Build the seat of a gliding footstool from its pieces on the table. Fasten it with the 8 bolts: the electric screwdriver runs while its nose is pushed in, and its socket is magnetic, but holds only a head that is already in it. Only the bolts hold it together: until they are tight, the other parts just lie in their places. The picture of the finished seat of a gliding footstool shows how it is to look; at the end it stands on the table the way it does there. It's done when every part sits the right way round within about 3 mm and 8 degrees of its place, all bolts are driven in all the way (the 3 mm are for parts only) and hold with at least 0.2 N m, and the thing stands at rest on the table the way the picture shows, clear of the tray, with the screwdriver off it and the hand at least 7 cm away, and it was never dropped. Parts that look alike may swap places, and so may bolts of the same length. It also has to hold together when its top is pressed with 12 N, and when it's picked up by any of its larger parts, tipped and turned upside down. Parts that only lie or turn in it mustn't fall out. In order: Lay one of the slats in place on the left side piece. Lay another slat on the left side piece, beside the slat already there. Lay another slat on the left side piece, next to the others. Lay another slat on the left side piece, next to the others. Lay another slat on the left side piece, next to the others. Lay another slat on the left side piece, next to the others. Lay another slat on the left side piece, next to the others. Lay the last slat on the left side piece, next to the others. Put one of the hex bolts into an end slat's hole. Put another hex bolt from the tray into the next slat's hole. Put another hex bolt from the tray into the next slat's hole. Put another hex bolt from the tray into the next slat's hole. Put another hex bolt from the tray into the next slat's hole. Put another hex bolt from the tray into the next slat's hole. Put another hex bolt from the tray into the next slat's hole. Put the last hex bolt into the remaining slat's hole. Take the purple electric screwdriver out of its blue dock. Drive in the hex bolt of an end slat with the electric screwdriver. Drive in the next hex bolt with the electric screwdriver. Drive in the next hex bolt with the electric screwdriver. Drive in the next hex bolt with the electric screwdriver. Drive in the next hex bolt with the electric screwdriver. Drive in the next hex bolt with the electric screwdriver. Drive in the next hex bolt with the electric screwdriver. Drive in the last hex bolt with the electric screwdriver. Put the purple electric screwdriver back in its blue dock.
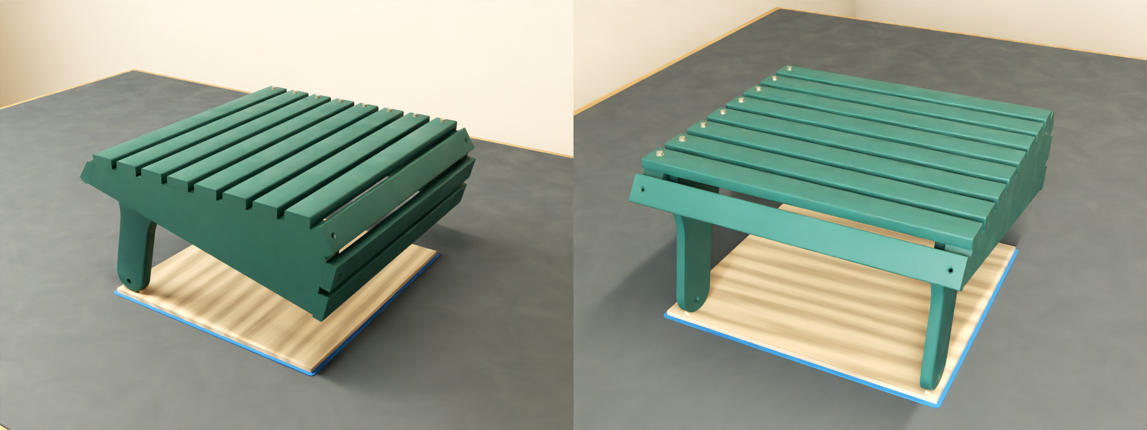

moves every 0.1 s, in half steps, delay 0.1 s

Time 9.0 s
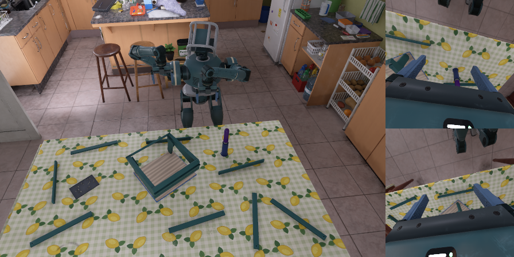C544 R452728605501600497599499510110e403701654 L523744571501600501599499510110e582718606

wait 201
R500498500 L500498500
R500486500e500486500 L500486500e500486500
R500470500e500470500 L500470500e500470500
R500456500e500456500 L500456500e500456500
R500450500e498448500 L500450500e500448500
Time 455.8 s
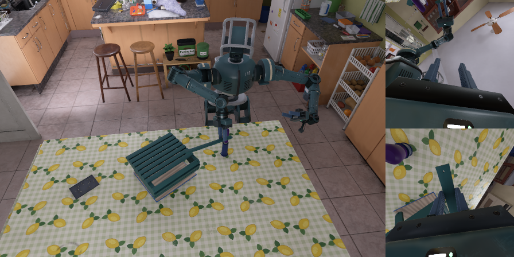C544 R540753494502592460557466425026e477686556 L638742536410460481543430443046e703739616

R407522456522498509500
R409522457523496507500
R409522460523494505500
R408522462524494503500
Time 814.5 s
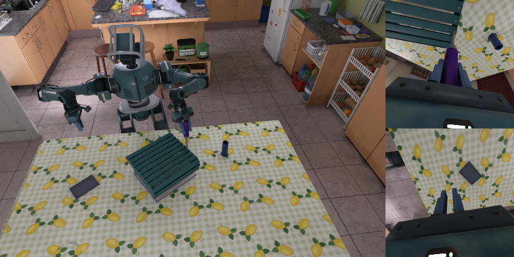C544 R349731499498600499515499401014e292704543 L492736494523593470581499559031e513708573

L500510500
L500512500
hold
L502514500
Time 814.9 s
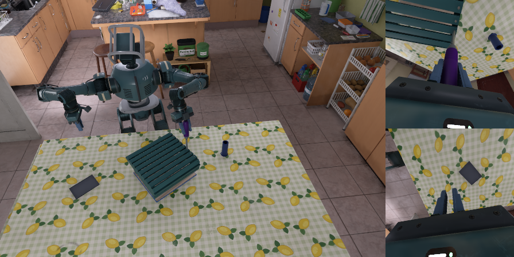C544 R349731499498600499515499401014e292704543 L492736494523593470581499559031e513708573

hold
hold
L500514498
hold
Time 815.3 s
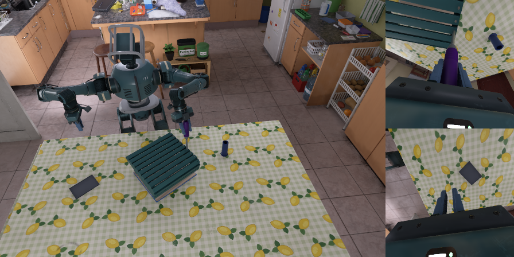C544 R349731499498600499515499401014e292704543 L492736494523592469581500559031e513708573

hold
L500514500
hold
L502516499
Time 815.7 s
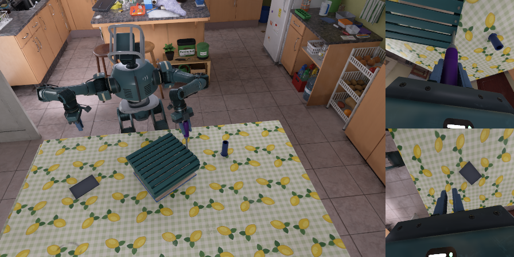C544 R349731499498600499515499401014e292704543 L492736494523593470581499559031e513708573

hold
hold
hold
hold
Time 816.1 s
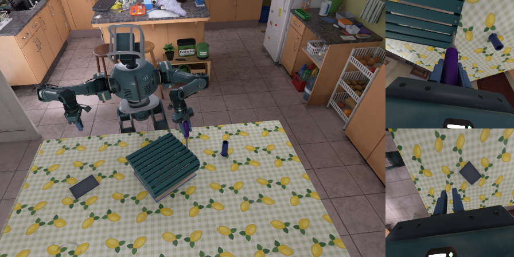C544 R349731499498600499515499401014e292704543 L492737494523593470581499559031e513709573

L500516500
hold
hold
hold
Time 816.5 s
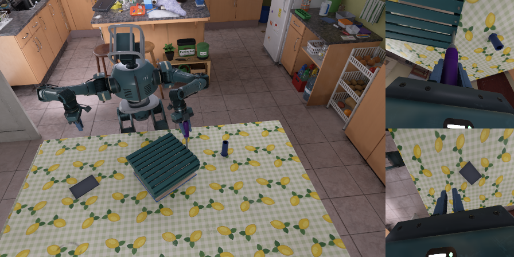C544 R349731499498600499515499401014e292704543 L492737494523592469581499559031e513709573

hold
hold
hold
hold
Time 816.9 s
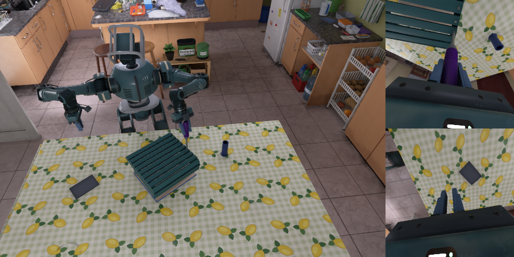C544 R349731499498600499515499401014e292704543 L492737494523592469581499559031e513709573

L502516499
hold
hold
hold
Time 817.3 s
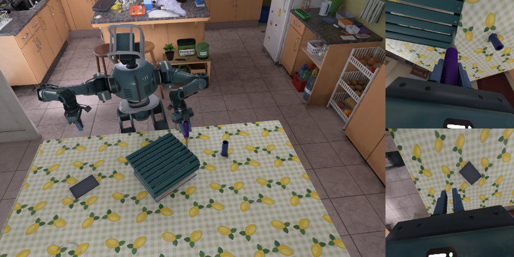C544 R349731499498600499515499401014e292704543 L492737494523592470581499559031e513709573

hold
L500516500
hold
hold
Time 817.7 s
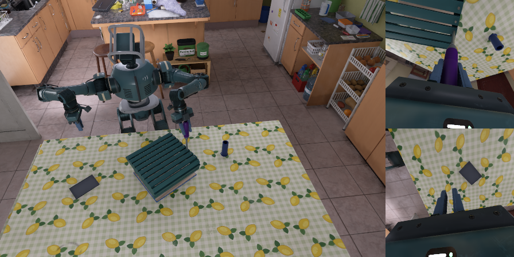C544 R349731499498600499515499401014e292704543 L492737494523592470581499559031e513709573

L502516499
hold
hold
hold
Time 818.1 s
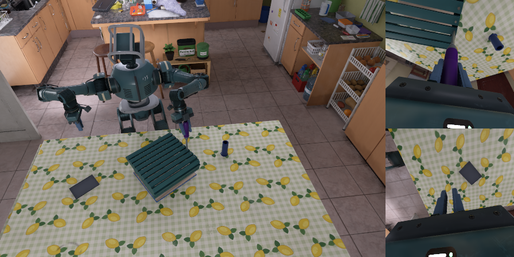C544 R349731499498600499515499401014e292704543 L492737494523592470581499559031e514709573

hold
hold
L500516498
hold
